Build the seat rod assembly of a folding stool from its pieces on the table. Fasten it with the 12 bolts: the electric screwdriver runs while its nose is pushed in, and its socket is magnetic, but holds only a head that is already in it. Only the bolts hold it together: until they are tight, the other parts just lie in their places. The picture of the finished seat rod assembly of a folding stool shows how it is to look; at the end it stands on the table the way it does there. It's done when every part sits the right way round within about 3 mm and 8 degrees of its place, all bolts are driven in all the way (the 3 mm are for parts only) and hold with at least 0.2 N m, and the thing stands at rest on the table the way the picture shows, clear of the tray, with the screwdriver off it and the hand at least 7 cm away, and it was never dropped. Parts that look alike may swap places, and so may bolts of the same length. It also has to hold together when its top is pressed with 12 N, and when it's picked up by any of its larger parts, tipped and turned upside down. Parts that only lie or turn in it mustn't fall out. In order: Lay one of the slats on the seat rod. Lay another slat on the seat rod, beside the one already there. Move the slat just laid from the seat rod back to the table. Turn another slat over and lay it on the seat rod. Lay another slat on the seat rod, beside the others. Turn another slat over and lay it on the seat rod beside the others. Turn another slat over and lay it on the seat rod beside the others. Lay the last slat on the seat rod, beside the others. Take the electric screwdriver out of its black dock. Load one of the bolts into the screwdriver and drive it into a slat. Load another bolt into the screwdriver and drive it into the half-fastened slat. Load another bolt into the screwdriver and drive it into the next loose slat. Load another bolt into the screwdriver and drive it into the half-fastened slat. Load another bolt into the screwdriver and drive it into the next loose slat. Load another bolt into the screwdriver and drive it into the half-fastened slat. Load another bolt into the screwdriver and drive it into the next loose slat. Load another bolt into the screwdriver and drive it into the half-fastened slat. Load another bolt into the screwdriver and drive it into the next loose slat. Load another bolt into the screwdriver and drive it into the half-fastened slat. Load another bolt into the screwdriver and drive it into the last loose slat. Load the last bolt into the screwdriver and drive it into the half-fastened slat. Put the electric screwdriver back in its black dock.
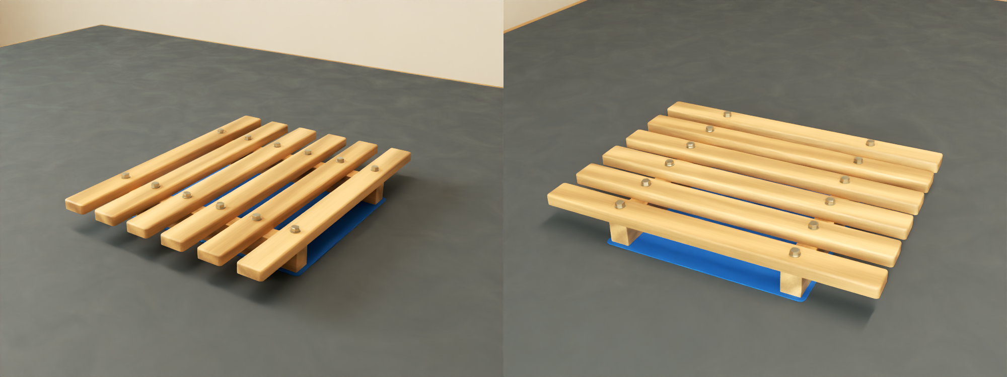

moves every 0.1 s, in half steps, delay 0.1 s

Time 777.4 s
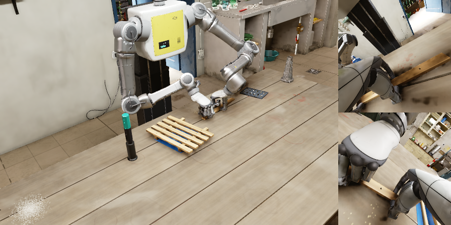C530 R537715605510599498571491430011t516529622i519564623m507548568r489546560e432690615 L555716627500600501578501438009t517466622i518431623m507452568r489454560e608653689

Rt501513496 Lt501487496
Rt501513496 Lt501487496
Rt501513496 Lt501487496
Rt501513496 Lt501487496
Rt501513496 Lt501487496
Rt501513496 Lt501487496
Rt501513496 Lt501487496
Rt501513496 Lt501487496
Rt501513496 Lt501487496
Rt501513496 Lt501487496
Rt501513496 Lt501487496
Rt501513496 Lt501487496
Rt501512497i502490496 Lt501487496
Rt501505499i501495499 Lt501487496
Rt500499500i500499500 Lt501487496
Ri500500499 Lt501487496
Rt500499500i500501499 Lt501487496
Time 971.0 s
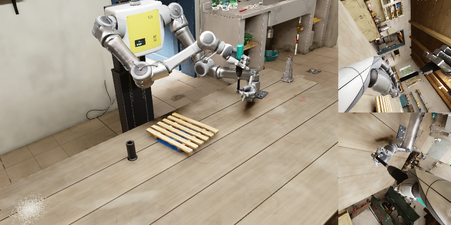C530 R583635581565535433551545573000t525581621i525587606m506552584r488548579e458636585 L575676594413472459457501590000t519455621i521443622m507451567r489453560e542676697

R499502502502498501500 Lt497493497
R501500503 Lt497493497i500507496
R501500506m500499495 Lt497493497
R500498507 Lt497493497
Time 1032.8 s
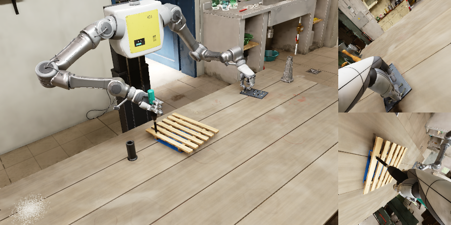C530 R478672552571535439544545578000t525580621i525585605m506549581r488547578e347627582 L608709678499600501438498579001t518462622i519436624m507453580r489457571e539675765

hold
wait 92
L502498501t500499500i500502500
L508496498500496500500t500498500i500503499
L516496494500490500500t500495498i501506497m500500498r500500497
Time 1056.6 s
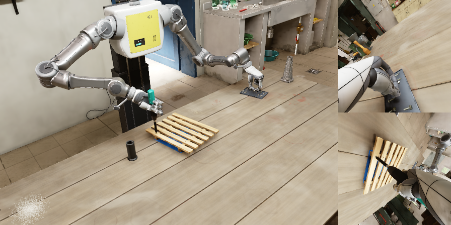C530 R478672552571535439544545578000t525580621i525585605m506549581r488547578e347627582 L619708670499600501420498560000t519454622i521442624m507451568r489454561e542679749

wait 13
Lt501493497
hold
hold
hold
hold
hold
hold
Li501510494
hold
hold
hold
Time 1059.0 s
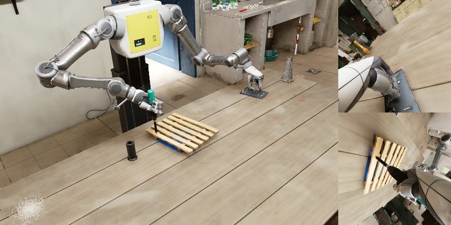C530 R478672552571535439544545578000t525580621i525585605m506549581r488547578e347627582 L619708670499600501420498560000t519454622i520442624m507451568r489454561e542679749

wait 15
R501492503 L499490502
R501484503 L500476500
R502472504 L497464491495502504500
R507460504 L488464478489504514500
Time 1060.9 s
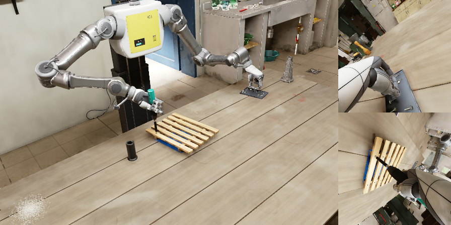C530 R478671552571535439544545578000t525580621i525585605m506549581r488547578e347626582 L619707670499600501420498560000t519454622i520442624m507451568r489454561e543679748

R521456509502502501500 L480468468481504521500
R541460514 L479474463478506526500
R557466518502502501500 L478478457477506528500
R564468519500504500500 L478482457477506528500
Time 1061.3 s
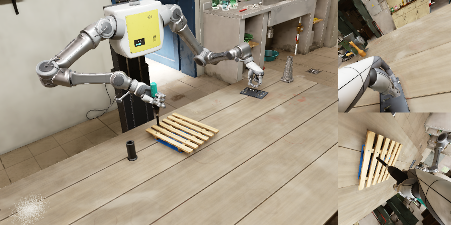C530 R483662554571535439545545577000t525580621i525585605m506549581r488547578e350626580 L615700662485598489422495563000t519454622i520442624m507451568r489454561e546678745

R562468521500504500500 L478480457477506528500
R561466520502504501500 L475478460477506528500
R561466520e573536483 L475478460477506525500
R562468521500502500500 L475482458477506525500
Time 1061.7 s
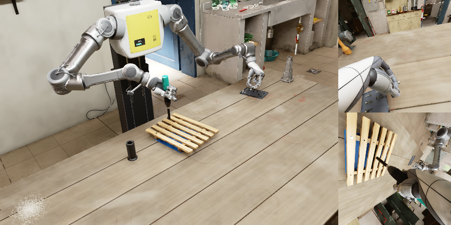C530 R497656557569535437547545576000t525580621i525585605m506549581r488547578e364634575 L609696652464590474427490568000t519454622i520442624m507451568r489454561e547678739

R561470523500504500500 L476482456477506528500
R561472523 L475482458477506528500
R563472524503504499500 L475482458477506525500
R563470524 L475482458477506525500
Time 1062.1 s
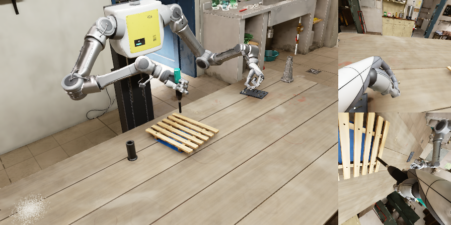C530 R511650561568535435548546575000t525580621i525585605m506549581r488547578e380641572 L603693641445575463433488573000t519454622i520443624m507451568r489454561e547678733

R561470523502504501500 L476482456477506528500
R561470523 L474484455477506528500
R562470521500502500500 L474484455477506525500t502493497
R564470522500502500500 L472484456477506525500t502493497
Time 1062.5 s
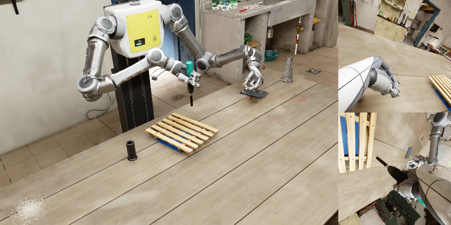C530 R525644565566535433550545574000t525580621i525585605m506549581r488547578e398642570 L596689630430555454439487578000t519454622i520443624m507451568r489454561e547679725

R562470521502504501500 L473484457478506526500t502493497
R561470520503504499500 L472486456478506526500t502493497
R560470522 L473484454478506526500t502493497
R560470522500502500500 L473484454477506528500t502493497
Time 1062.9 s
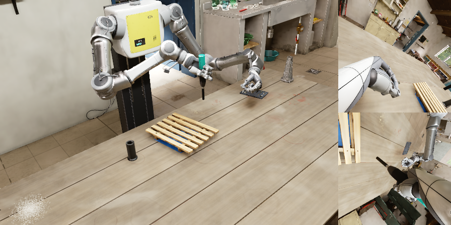C530 R539639569564535432552545572000t525580621i525585605m506549581r488547578e416641570 L590685619419532451445490583000t519454622i520443624m507451568r489454561e545679717

R560470522500504500500e578490512 L473484454477506528500t502493497
R561472523 L474484455478504526500t502493497
R561472523503502499500 L473482454477504525500t502493497
R561474520 L469484452477506525500t502493497
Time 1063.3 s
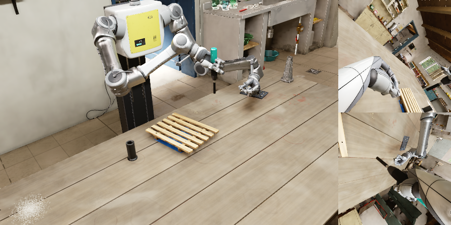C530 R553633574562535430554545571000t525580621i525585605m506549581r488547578e432638572 L584682609413506451451493587000t519454622i520443624m507451568r489454561e542679707

R559480519500502500500 L468486453479506525500t502493497e506486466
R561484520500502500500 L472484456480506523500t502493497e513484475
R560490522 L479486465484504521500t502493497
R558498521 L483490475487502516500t502493497e503488473
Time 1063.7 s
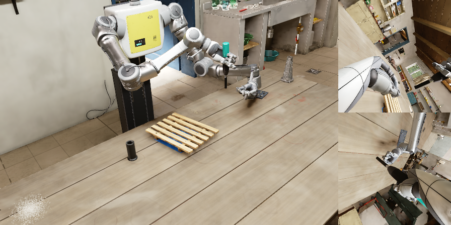C530 R568629577561535429555545570000t525580621i525585605m506549581r488547578e447633576 L577677598412481457456499590000t519454622i520443623m507451568r489454561e542677700

R551500516 L486492484492500509500t502493497
R542502515 L493494493498500503500t502493497
R530504512 Lt502493497
R516510505 Lt502493497
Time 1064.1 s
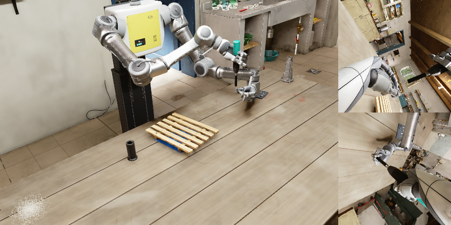C530 R579630581561535429555545570000t525580621i525585605m506549581r488547578e457631582 L575676594413472459457502590000t519454622i520443623m507451568r489454561e542676696

R504508500 Lt502493497
R497504501 Lt502493497
Lt502493497
Lt502493497
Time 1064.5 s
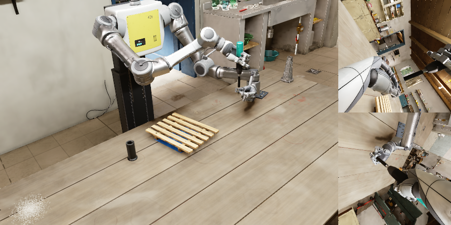C530 R583632582561535429555545570000t525580621i525585605m506549581r488547578e459631583 L575676594413472459457501590000t519454622i520443623m507451568r489454561e542676696

Lt502493497
Lt502493497
Lt502493497
Lt502493497
Lt502493497
Lt502493497
Lt502493497
Lt502493497
Lt502493497i501510493
Lt502493497
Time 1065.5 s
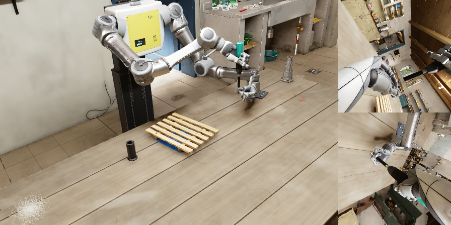C530 R583632582561535429555545570000t525580621i525585605m506549581r488547578e459631583 L575676594413472459457501590000t519454622i520443623m507451568r489454561e542676696

Lt502493497i502510494
Lt502493497
hold
hold
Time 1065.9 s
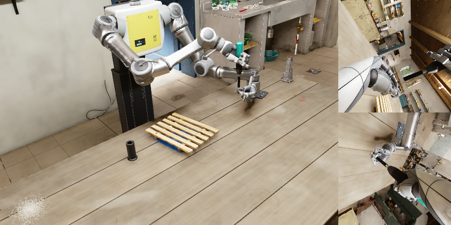C530 R583632582561535429555545570000t525580621i525585605m506549581r488547578e459631583 L575676594413472459457501590000t519455622i519443623m507451568r489454561e542676696

hold
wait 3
Lt502493498
hold
hold
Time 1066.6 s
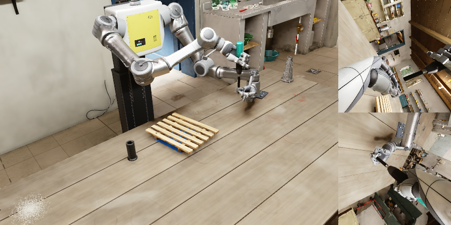C530 R583632582561535429555545570000t525580621i525585605m506549581r488547578e459631583 L575676594413472459457501590000t519454622i519443623m507451568r489454561e542676696

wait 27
Li502510493
hold
hold
hold
hold
hold
hold
hold
hold
hold
Lt500494497
hold
Lt500494498
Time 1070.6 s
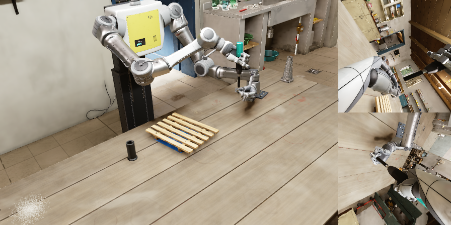C530 R583632582561535429555545570000t525580621i525585605m506549581r488547578e459631583 L575676594413472459457501590000t519454622i519443623m507451568r489454561e542676696

Lt500493498
Lt500493498
Lt500493498
Lt500494498
Lt500494498
Lt500494498
Lt500494498
Lt500494498
Lt500494498
Lt500494498
Lt500494498
Lt500494498
Lt500494498
Lt500494498
Lt500494498
Lt500494498
Lt500494498
Lt500494498i502511493
R496496500502504501500 Lt500494498
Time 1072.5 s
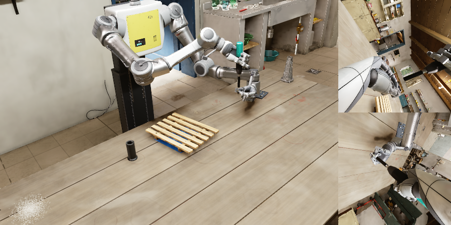C530 R583632582561535429555545570000t525580621i525585605m506549581r488547578e459631583 L575676594413472459457501590000t519454622i519443623m507451568r489454561e542676696

R489500495502512501500 Lt500494498
R484506495502522501500 Lt500494498
R483508496502526501500 Lt500494498
R485506497501526503500e516500513 Lt500494498
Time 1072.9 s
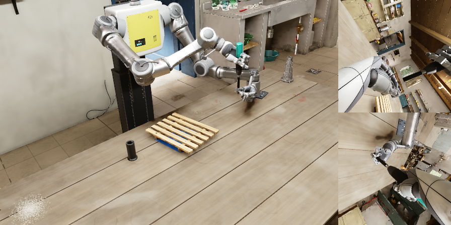C530 R581633580555536424561545565000t525580621i525585605m506549581r488547578e460633585 L575676594413472459457501590000t519454622i519443623m507451568r489454561e542676696

R487506499501526503500e517486506 Lt500494498
R488504497502526501500 Lt499494498
R492504497 Lt499494498
R497502501502504501500 Lt499494498
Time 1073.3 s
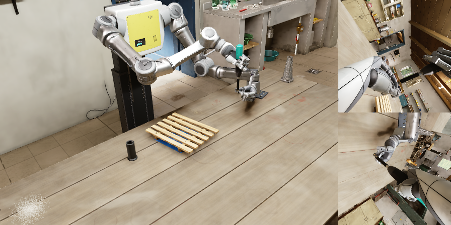C530 R578635579539536415572546552000t525580621i525585605m506549581r488547578e463632587 L575676594413472459457501590000t519454622i519443623m507451568r489454561e542676696

R501500503 Lt499494498
R501500503 Lt499494498
R500498504 Lt499494498
R498498506 Lt499494498
